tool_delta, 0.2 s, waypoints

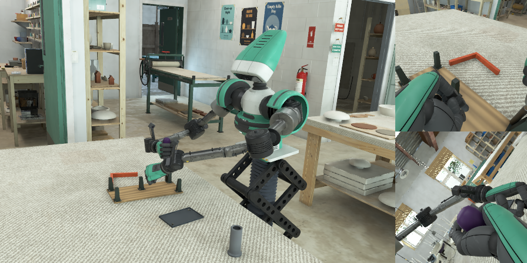R -60 496 1617, 96 -12 -27, -28 -8 -96, 0, tips 35 63 103, 20 35 71, 5 36 68, -9 33 63, -22 32 60. L -156 622 1525, 1 77 64, 100 0 -2, 0, tips 21 -44 81, 18 -47 124, 6 -43 74, -10 -40 66, -22 -39 60. Base. Camera 686, 1 25 97, 100 -5 0

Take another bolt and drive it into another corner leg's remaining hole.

R496504499500499503500t499502499i502510484m501509488r499511492l500510489 L500500500t500500500i499500500m500500500r500500500 B500500500
